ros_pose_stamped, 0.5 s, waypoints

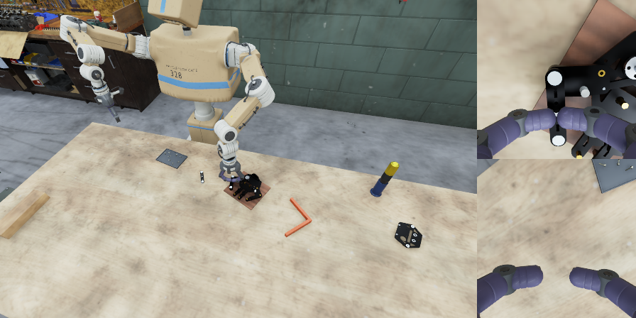R 382 -269 252, 0 0 -100, 58 81 0, 21, tips 0 -19 130, 0 19 131. L 446 320 38, 0 0 -100, -16 99 0, 0, tips 0 9 130, 0 -8 129. Base. Camera 1062 582 916, -64 -23 -73, -29 96 -5
right_pose: {position: {x: 0.3819, y: -0.2695, z: 0.2524}, orientation: {x: 0.306, y: 0.952, z: -0.001, w: 0.000}}
right_gripper: {position: 0.0213}
right_thumb: {thumb_x: 0.0000, thumb_y: -0.0193, thumb_z: 0.1301}
right_index: {index_x: 0.0000, index_y: 0.0186, index_z: 0.1308}
left_pose: {position: {x: 0.4460, y: 0.3199, z: 0.0380}, orientation: {x: 0.078, y: -0.997, z: 0.002, w: 0.001}}
left_gripper: {position: 0.0003}
left_thumb: {thumb_x: 0.0000, thumb_y: 0.0087, thumb_z: 0.1295}
left_index: {index_x: 0.0000, index_y: -0.0082, index_z: 0.1294}
base: {forward: 0.0000, left: 0.0000, turn_left: 0.000}

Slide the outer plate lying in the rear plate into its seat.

right_pose: {position: {x: 0.3819, y: -0.2694, z: 0.2525}, orientation: {x: 0.306, y: 0.952, z: 0.000, w: 0.000}}
right_gripper: {position: 0.0215}
right_thumb: {thumb_x: 0.0000, thumb_y: -0.0196, thumb_z: 0.1301}
right_index: {index_x: 0.0000, index_y: 0.0185, index_z: 0.1309}
left_pose: {position: {x: 0.4461, y: 0.3194, z: 0.0375}, orientation: {x: 0.078, y: -0.997, z: 0.002, w: 0.001}}
left_gripper: {position: 0.0002}
left_thumb: {thumb_x: 0.0000, thumb_y: 0.0039, thumb_z: 0.1265}
left_index: {index_x: 0.0000, index_y: -0.0021, index_z: 0.1261}
base: {forward: 0.0000, left: -0.0002, turn_left: 0.000}
